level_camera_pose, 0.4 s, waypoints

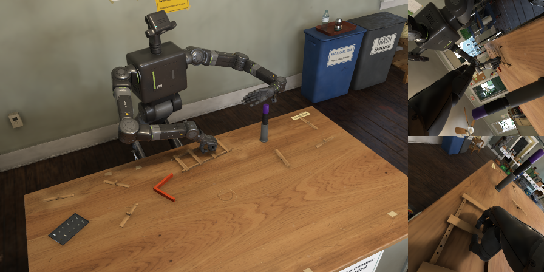R -30 1234 1520, -1 100 0, 89 0 46, 6, tips 17 32 106, 18 61 108, 6 45 65, -10 42 58, -21 41 52. L 267 1063 1691, -12 14 -98, 99 8 -11, 30, tips 55 -104 74, 27 -144 97, 4 -154 102, -18 -145 97, -40 -121 88. Base. Camera 2001, -3 59 80, 100 5 0
R492809630499600500589500546006t500500500i500500500m500500500r500500500l500500500 L567766673488514402599508489030t500500500i500500500m500500500r500500500l500500500 B500500500

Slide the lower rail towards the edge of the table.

R492808630499600500589500546011t500497501i500504500r500501499l500501499 L572768661488514402599508490031i500499500r499500500l499498497
